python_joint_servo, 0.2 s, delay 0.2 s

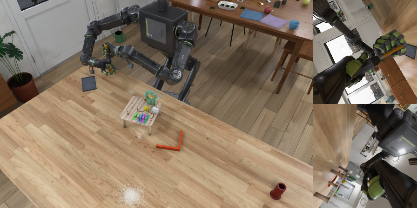R joints 62 51 -80 87 -17 68 -8, 452 -88 915, 39 91 -11, -92 39 0, 0, tips 17 40 106, 19 53 108, 6 43 69, -10 41 61, -22 40 56. L joints 63 17 -52 100 89 -50 -104, 485 -134 1055, 65 -70 -29, 74 66 7, 0, tips 65 -96 79, 21 -31 73, 5 -28 61, -11 -27 55, -27 -35 65. Torso joints 365. Base. Camera 1253 895 1890, -55 -43 -71, -60 80 -2
right.servo_j([1.084, 0.895, -1.398, 1.514, -0.299, 1.184, -0.139])
right.gripper.move(0.000)
right.move_thumb(0.017, 0.040, 0.106)
right.move_index(0.019, 0.053, 0.108)
right.move_middle(0.006, 0.043, 0.069)
right.move_ring(-0.010, 0.041, 0.061)
right.move_little(-0.022, 0.040, 0.056)
left.servo_j([1.091, 0.297, -0.900, 1.748, 1.552, -0.876, -1.815])
left.gripper.move(0.000)
left.move_thumb(0.065, -0.096, 0.079)
left.move_index(0.021, -0.031, 0.073)
left.move_middle(0.005, -0.028, 0.061)
left.move_ring(-0.011, -0.027, 0.055)
left.move_little(-0.027, -0.035, 0.065)
torso.move(0.365)
base.move(0.000, 0.000, 0.000)

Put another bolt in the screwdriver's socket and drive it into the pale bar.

right.servo_j([1.084, 0.895, -1.394, 1.510, -0.298, 1.197, -0.136])
right.move_thumb(0.017, 0.042, 0.105)
right.move_index(0.019, 0.051, 0.107)
left.servo_j([1.093, 0.297, -0.900, 1.749, 1.552, -0.878, -1.810])
left.move_thumb(0.064, -0.096, 0.080)
left.move_index(0.021, -0.031, 0.070)
left.move_middle(0.005, -0.030, 0.060)
left.move_ring(-0.012, -0.028, 0.052)
left.move_little(-0.027, -0.036, 0.063)
